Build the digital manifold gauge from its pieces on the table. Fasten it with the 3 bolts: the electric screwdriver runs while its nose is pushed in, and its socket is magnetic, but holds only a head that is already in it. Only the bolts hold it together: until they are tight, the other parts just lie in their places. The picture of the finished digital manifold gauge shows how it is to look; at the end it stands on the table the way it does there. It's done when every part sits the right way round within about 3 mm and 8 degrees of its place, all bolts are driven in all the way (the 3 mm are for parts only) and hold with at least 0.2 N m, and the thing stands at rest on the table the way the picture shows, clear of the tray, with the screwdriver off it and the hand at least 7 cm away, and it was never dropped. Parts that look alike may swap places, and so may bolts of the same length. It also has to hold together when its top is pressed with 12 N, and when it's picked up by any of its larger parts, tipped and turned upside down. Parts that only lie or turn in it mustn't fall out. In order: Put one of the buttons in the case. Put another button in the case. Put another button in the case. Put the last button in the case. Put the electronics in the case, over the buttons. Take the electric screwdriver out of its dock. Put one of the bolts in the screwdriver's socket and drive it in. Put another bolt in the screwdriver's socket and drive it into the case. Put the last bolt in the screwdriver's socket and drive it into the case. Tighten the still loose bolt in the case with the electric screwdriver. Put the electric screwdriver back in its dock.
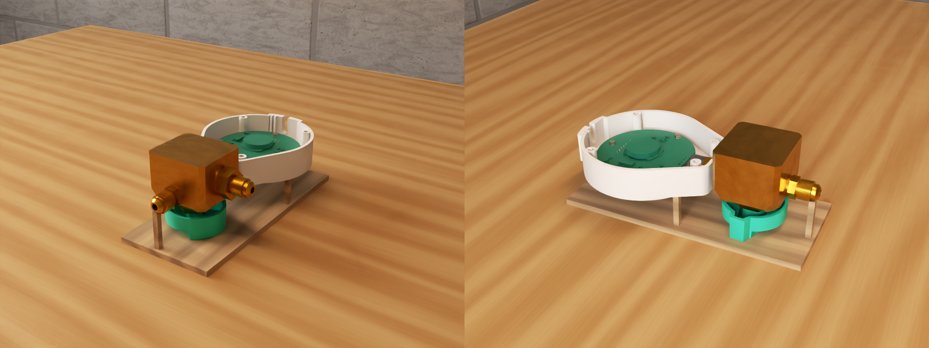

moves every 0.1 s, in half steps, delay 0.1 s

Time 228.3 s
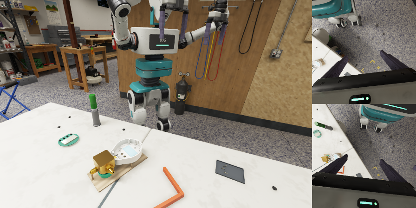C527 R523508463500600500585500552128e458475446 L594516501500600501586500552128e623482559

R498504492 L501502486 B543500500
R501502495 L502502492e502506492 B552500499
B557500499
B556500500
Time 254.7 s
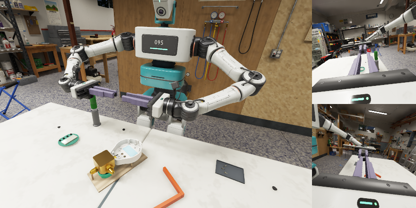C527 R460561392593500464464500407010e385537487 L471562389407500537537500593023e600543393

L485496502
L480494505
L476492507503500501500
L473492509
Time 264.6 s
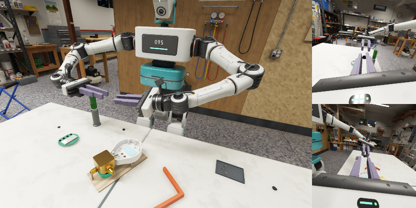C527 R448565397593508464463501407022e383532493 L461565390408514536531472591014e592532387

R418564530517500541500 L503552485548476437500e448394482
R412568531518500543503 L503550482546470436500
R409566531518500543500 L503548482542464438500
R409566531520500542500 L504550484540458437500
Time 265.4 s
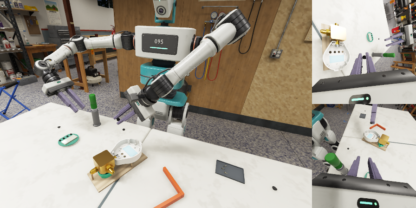C527 R407594411566571474462502407031e381523499 L462589382436573524437432538014e561493386

R413550533515500542500 L504542484521440448500e413478533
R414550532516500539500 L505542485517440450500e423498527
R413548530517502541500 L506540483511438452500e433514524
R413550530517502544505 L508542482506434452500
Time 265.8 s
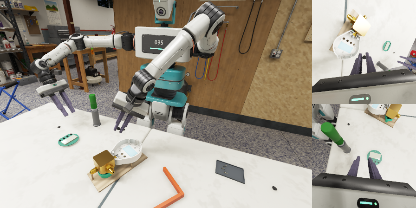C527 R388605419540590485462502408031e381520498 L464598378461591515408461493014e543489393

R413552530514500540500 L508542482502432457500
R417550528514500536500 L505542485497434460500
R434546523513502530500 L505542488495444468500
R457538514508500521497 L504538491494458478500
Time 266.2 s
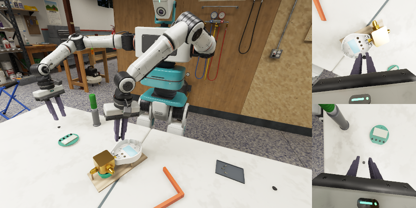C527 R369617425512599496460501408036e381521495 L465607374489599505416493447014e528497398

R477528509505500513500 L505530492495474487500
R491522505 L502522496496488493500e495530499
R497514502 L502514499
L500504500
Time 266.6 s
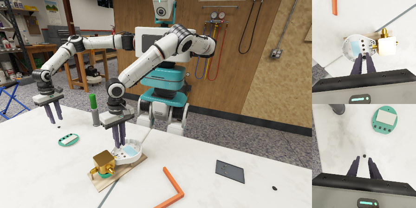C527 R362624428501600500460501408033e382523492 L466614372500600500429500430014e523506399

L500500500500500500500
L500500500
hold
hold
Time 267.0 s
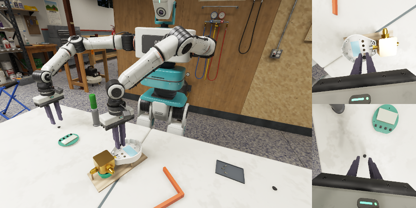C527 R362624428501600500460501408033e382523492 L466615372501600500429500430014e523507399

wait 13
L500502500
L500506500
L499514498e503516494
L499520498
L501522497
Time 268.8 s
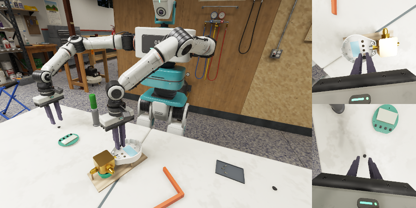C527 R362624428501600500460501408033e382522492 L466616372501600500429500430014e523509399

L502524499e504524495
L501520497
L502516499
L499510498e505516497
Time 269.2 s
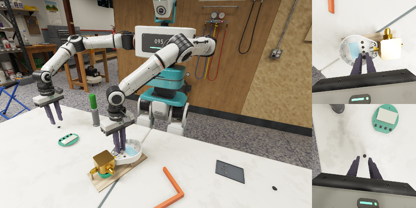C527 R362624428501600500460501408033e382522492 L466621372501600500429500430014e524514398

Re499502503
L500502500e507508496
Re501494497
hold
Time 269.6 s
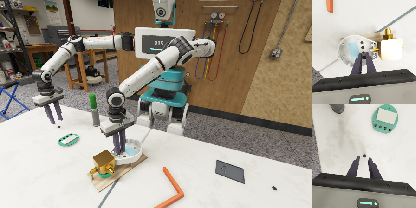C527 R362624427501600500460500408033e382523493 L466623371500600500429500430014e525516397

hold
hold
hold
hold
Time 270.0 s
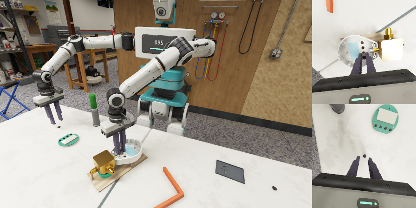C527 R362624428501600500460501408033e382522492 L466623372500600500429500430014e525516397

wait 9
L498500501e507506496
hold
hold
hold
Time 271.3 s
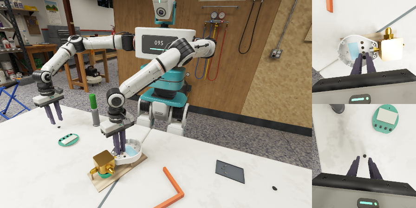C527 R362624428501600500460501408033e382523492 L466623372500600500429500430014e525517397

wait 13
L501500502
L502498503
L501498502e507504496
Re500498500
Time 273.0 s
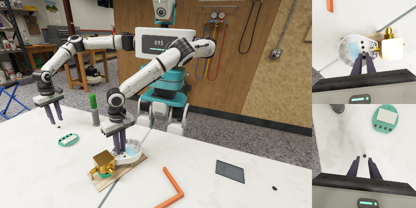C527 R362624428501600500460501408033e382523492 L466623372500600500429500430014e525516397

hold
hold
hold
hold
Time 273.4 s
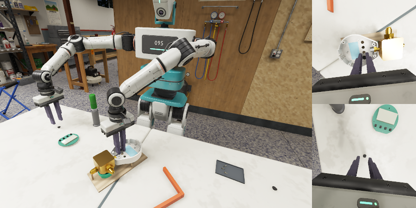C527 R362624428501600500460501408033e382522492 L466623372501600500429500430014e526517397

hold
hold
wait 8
Le507508496
Re501500502 L502500499
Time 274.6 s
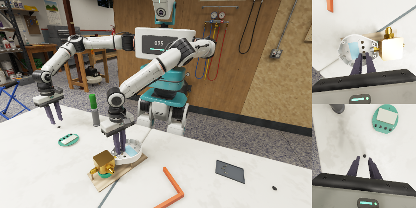C527 R362624428501600500460501408033e382522492 L466623372500600500429500430014e526517397

hold
hold
hold
hold
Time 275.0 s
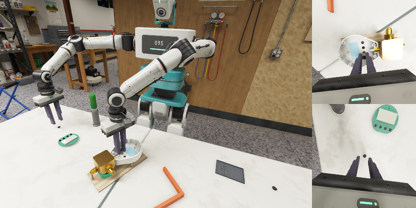C527 R362624428501600500460501408033e382522492 L467623372500600500429500430014e526517396

hold
hold
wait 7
Le503508498
Re500498500 L498502501
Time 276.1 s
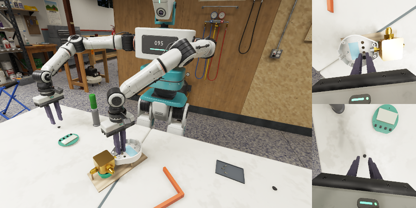C527 R362624428501600500460501408033e382522492 L466623372500600500429500430014e526517396

L498504501e503510498
Re501494497
hold
hold
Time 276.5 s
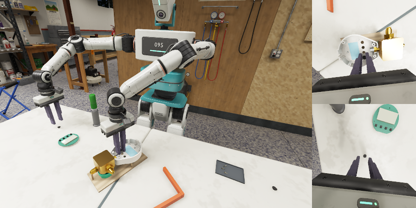C527 R362624428501600500460500408033e381523493 L466623372500600500429500430014e527518396

hold
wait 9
L500502500500500500504
hold
hold
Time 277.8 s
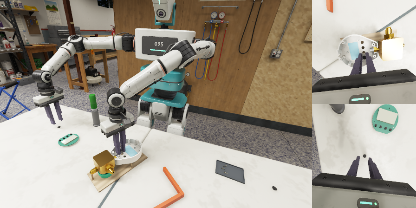C527 R362624428501600500460501408033e382522492 L466623372500600500429500430014e527518396

hold
hold
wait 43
R500500500500500500497
R500504500 L497496499
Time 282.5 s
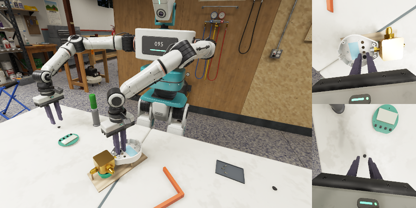C527 R362624428501600500460501408033e382522492 L466623372500600500429500430018e527518396

R500508500 L497488499
R500516500500502500500 L499472498e510490494
R498524501498504501497e502510492 L501454497
R496528500498504501500 L501446497e521480488
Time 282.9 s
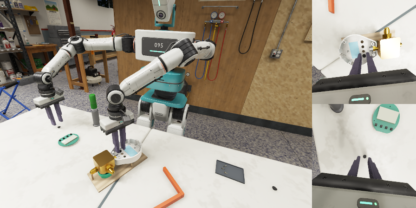C527 R362627428501600500459501409028e382524492 L466619372500600500429500430018e528517395

R496528498498504501497 L498446501
R500528500 L502464503e515492491
R499518498500502500500 L499472498
R498516501 L502488499
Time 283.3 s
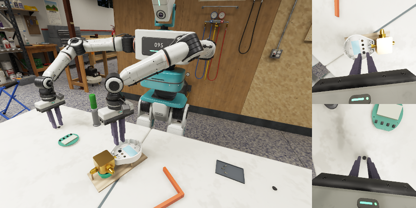C527 R362633428501600500457500410025e382526490 L466608372500600499429500430018e532512393

R500510500
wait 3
R500506500
hold
hold
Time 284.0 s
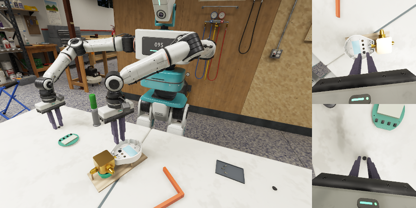C527 R362634428500600500456500410025e382527489 L466607372500600500429500430018e532512393

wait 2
R499502503
R499496503500500500497
hold
R500496500
hold
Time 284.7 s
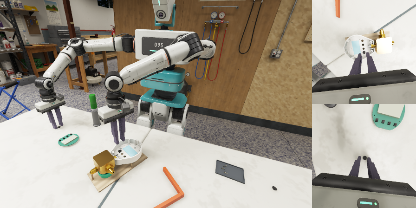C527 R361633428500600500456500410022e382527490 L466607372500600500429500430018e532512393

R500500500500500500497
hold
R500500500500500500497
hold
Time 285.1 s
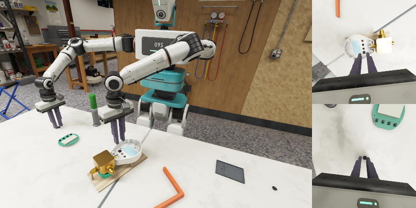C527 R361633428500600500456500410016e382527490 L466607372500600500429500430018e532512393

R500500500500500500497
hold
R500500500500500500497
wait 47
R500498500 L504500500500500500504
R500492500 L517502497500502500500
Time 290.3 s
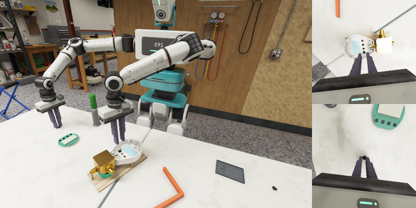C527 R361633428500600500456500410014e382527490 L466607372500600500429500430018e532512393

R503486498 L534504494500504500500
R514480492500502500500 L554506489500506500500
R528474484500504500500 L574508484500508500500
R546472475500504500500 L590506479502510499500
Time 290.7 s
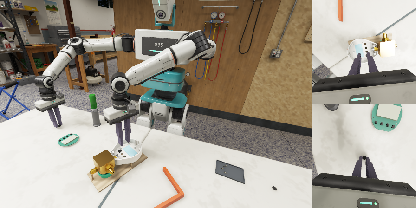C527 R363630427500600500456500410014e382525490 L473608370500600499427500432022e539509390

R562474463500504500500 L598506477502510499500
R576478455500506500500 L599510479500510500500e592498478
R584482450500508500500 L595510481500512500505
R587484451500508500500e510488454 L598510484502512499500
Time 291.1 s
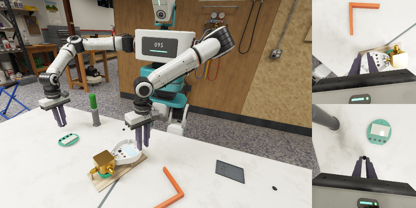C527 R376625420500600500452500412014e382523487 L494610366500600499422500438022e557506385

R587484451499508498500 L598508484502512499503e590506495
R588486453501508497500 L598508481502510499500e597518499
R587484451500506500500 L602508479500510500500e596522506
R586482449500506500500 L604508480499512498500
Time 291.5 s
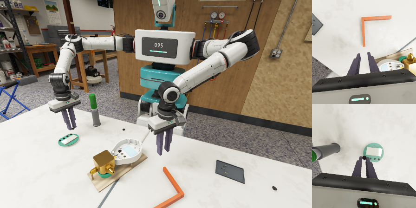C527 R395621409501600500447500415014e385521476 L516612362500600500417500445027e578508383

R583482448499508498500 L604506480501512497500e587516518
R585484447499508498500 L598502477502510499500
R586488449500506500500 L596506478500510500503
R586488454500506500500 L593510480499510498500e572522532
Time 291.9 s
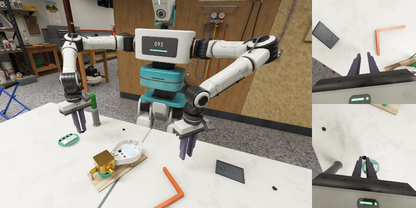C527 R415617398501600500442500418014e392519463 L538613358500600500412500452025e598511388

R585486455499508498500 L592508483499510498504
R586488454499508498500 L595506483502512499500
R587486451500508500500 L595504481500512500500
R584488450500508500500e563496442 L600510480500510500500
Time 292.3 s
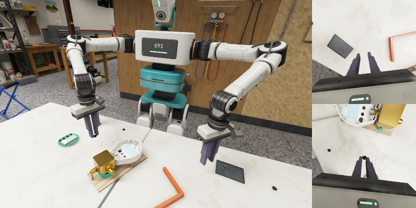C527 R434614388501600500438501422014e402520451 L559615353500600500408500460029e613515395

R583486451498506501500 L600512480500510500500e543506533
R583484451498506501500 L596510478499510498500e536510530
R583484448499508498500 L597508475499512498503
R583486448499508498500 L602510477502512499500
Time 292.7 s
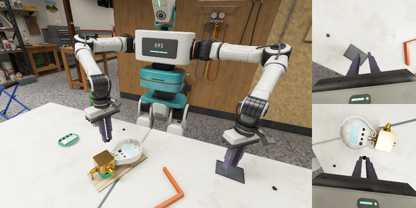C527 R453611377500600500433501425014e416519438 L581617349499600500405499468029e623517403

R578488451498506501500 L604506476500510500504
R566500463498504501500 L603506478499510498500
R549512473499504498500 L597506480499512498500
R530520480 L587510481499510498500
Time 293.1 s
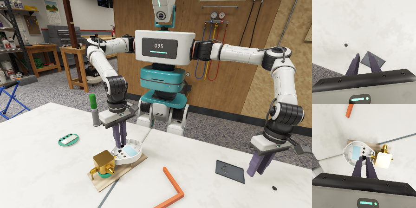C527 R470609367500600501430501429014e434522430 L604618344500600500403500476033e628520408

R514522489498502501500 L572514485499508498500
R504520495 L552518490500506500500
R502514499 L533520492500504500500
L514518496
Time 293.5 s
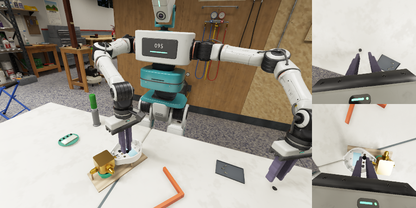C527 R474614364501600500428501430014e440526428 L620621341499600500402499482033e629523408

L504514500
R497500499
hold
hold
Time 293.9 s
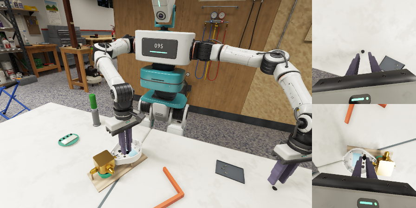C527 R474615364501600500429501430014e440526428 L622624341500600500401500483033e628524407

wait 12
R500502500
R500506500
R498514501
R498520501
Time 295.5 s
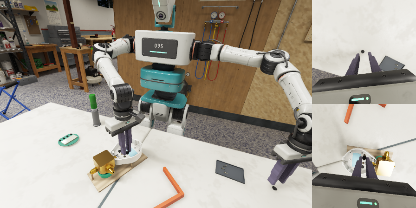C527 R474615364501600500429501430014e440527428 L622624341500600500401500483033e628524408

R499524498
R499526498
R498524501
R498518501
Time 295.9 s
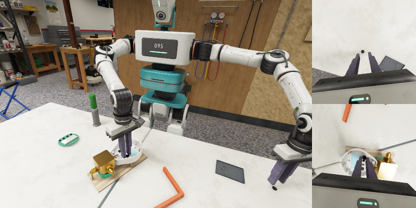C527 R474620364501600500429501430014e441530428 L622624341500600500401500483033e628524408

R500510500
R500506500
hold
hold
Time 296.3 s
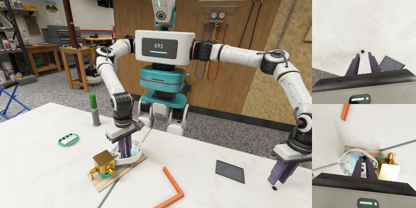C527 R473623364501600500429500430014e442532428 L622624341500600500401500483033e628524408

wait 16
R502502499
hold
hold
hold
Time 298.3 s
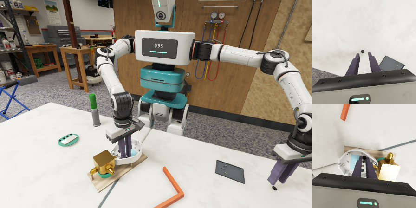C527 R474623364500600500428500430014e442532428 L622624341500600500401500483033e628524408

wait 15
R502502499
R503502498
hold
hold
hold
hold
hold
hold
hold
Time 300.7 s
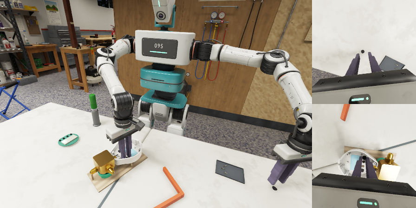C527 R474623364500600500429500430014e442532428 L622624341500600500401500483033e628524408

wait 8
R502502499502500499504
hold
hold
hold
hold
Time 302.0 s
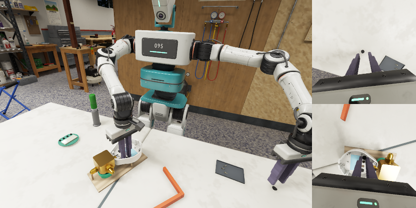C527 R474623364501600501429501430014e443532428 L622624341500600500401500483033e628524408

hold
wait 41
R500496500
R500486500
R500472500
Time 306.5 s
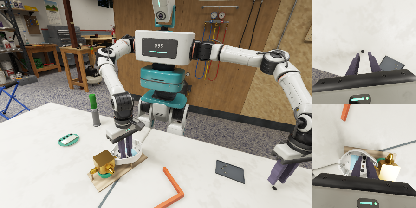C527 R474623364501600501429501430018e443532428 L622624341500600500401500483033e628524408

R500460500500500500515
R497450506500494500500
R496444516500488500500
R490452534500478500500
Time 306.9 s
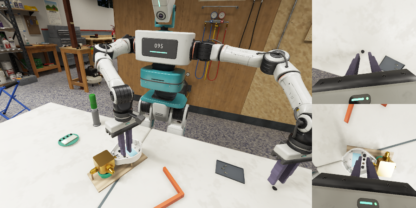C527 R474616364501600501429501430018e440527428 L622624341500600500401500483033e628524408

R486466550500464500500
R482484568502450499500
R480500584502440499500
R476514593502436499500
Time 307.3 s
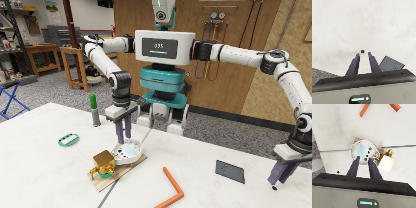C527 R471607375500600500451500413033e426519433 L622624341500600500401500483033e628524408

R475520596502434499500
R475522596503434501500
R477522595503434501500e451494538
R477524595503434501500
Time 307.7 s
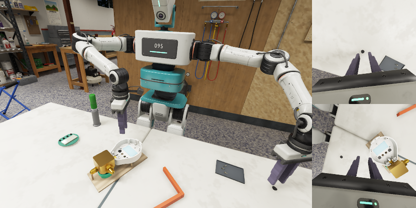C527 R465610396500600500499500400033e411517442 L622624341500600500401500483033e628524408

R476526593503434501500
R476530586503440501500
R480536572502450499500
R485536553502464499500
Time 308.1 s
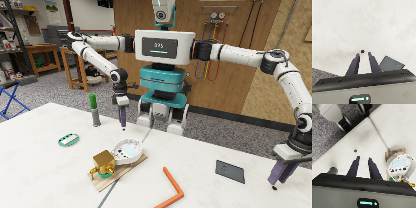C527 R460616416500600500547500412033e401517451 L622624341500600500401500483033e628523407

R491532536503476501500
R493526520503488501500
R497518506
R498510501500500500500
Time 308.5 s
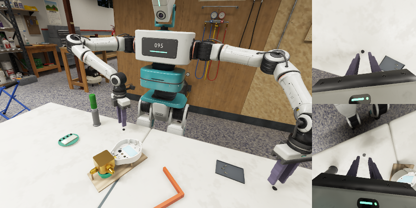C527 R457623425500600501564500423033e398521455 L622624341500600500401500483033e628523407

hold
hold
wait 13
R500502500500500500497
R500504500500502500500
